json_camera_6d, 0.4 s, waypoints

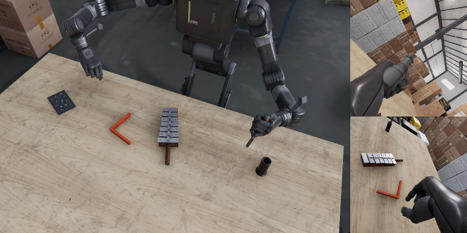R -340 -181 1226, 0 64 77, 60 62 -51, 6, tips 15 31 124, 15 62 126, 6 44 74, -10 40 66, -21 39 59. L 270 -6 1010, -94 -33 -5, 20 -67 71, 0, tips 65 -95 79, 22 -39 73, 5 -35 68, -11 -35 68, -30 -50 76. Base. Camera 1083, 1 -64 -77
{"right": {"position": [-0.340, -0.181, 1.226], "rotation": [0.804, -0.459, 0.379, 0.595, 0.618, -0.514], "gripper": 0.006, "thumb": [0.015, 0.031, 0.124], "index": [0.015, 0.062, 0.126], "middle": [0.006, 0.044, 0.074], "ring": [-0.010, 0.040, 0.066], "little": [-0.021, 0.039, 0.059]}, "left": {"position": [0.270, -0.006, 1.010], "rotation": [0.273, -0.661, -0.699, 0.200, -0.672, 0.713], "gripper": 0.000, "thumb": [0.065, -0.095, 0.079], "index": [0.022, -0.039, 0.073], "middle": [0.005, -0.035, 0.068], "ring": [-0.011, -0.035, 0.068], "little": [-0.030, -0.050, 0.076]}, "base": [0.000, 0.000, 0.000]}

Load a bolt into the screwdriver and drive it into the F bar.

{"right": {"position": [-0.340, -0.181, 1.226], "rotation": [0.803, -0.459, 0.381, 0.596, 0.617, -0.513], "gripper": 0.006, "thumb": [0.015, 0.031, 0.124], "index": [0.015, 0.062, 0.126], "middle": [0.006, 0.044, 0.074], "ring": [-0.010, 0.040, 0.065], "little": [-0.021, 0.039, 0.059]}, "left": {"position": [0.270, -0.006, 1.010], "rotation": [0.270, -0.662, -0.699, 0.199, -0.672, 0.714], "gripper": 0.000, "thumb": [0.063, -0.096, 0.079], "index": [0.022, -0.040, 0.070], "middle": [0.005, -0.037, 0.064], "ring": [-0.012, -0.036, 0.065], "little": [-0.030, -0.050, 0.074]}, "base": [0.011, -0.103, 0.000]}
